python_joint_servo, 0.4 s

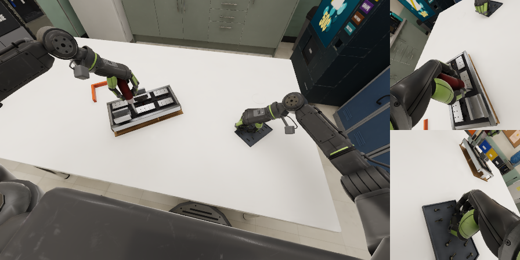R joints 50 33 -53 75 94 -73 -68, 502 -126 -1, 0 10 -100, -4 99 10, 7, tips 18 31 106, 18 63 108, 6 44 74, -10 40 66, -21 39 60. L joints 72 78 -66 105 98 -66 -22, 453 349 174, -2 7 -100, -71 70 6, 24, tips 26 -27 123, 23 -67 125, 5 -65 124, -10 -43 56, -22 -42 51. Torso joints 357. Base. Head 12 56. Camera 91 16 555, 55 12 -83, 21 -98 0
right.servo_j([0.870, 0.582, -0.928, 1.303, 1.649, -1.269, -1.187])
right.gripper.move(0.007)
right.move_thumb(0.018, 0.031, 0.106)
right.move_index(0.018, 0.063, 0.108)
right.move_middle(0.006, 0.044, 0.074)
right.move_ring(-0.010, 0.040, 0.066)
right.move_little(-0.021, 0.039, 0.060)
left.servo_j([1.263, 1.365, -1.147, 1.824, 1.712, -1.144, -0.377])
left.gripper.move(0.024)
left.move_thumb(0.026, -0.027, 0.123)
left.move_index(0.023, -0.067, 0.125)
left.move_middle(0.005, -0.065, 0.124)
left.move_ring(-0.010, -0.043, 0.056)
left.move_little(-0.022, -0.042, 0.051)
torso.move(0.357)
base.move(0.000, 0.000, 0.000)
head.move(0.207, 0.971)

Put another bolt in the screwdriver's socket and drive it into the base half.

right.servo_j([0.865, 0.579, -0.927, 1.294, 1.651, -1.266, -1.196])
right.gripper.move(0.000)
right.move_thumb(0.019, 0.037, 0.104)
right.move_index(0.019, 0.057, 0.105)
right.move_middle(0.006, 0.044, 0.069)
right.move_ring(-0.010, 0.040, 0.062)
right.move_little(-0.020, 0.039, 0.057)
left.servo_j([1.251, 1.362, -1.154, 1.816, 1.725, -1.139, -0.398])
left.gripper.move(0.010)
left.move_thumb(0.015, -0.052, 0.114)
left.move_index(0.022, -0.055, 0.122)
left.move_middle(0.006, -0.053, 0.119)
left.move_ring(-0.010, -0.042, 0.056)
left.move_little(-0.021, -0.042, 0.051)
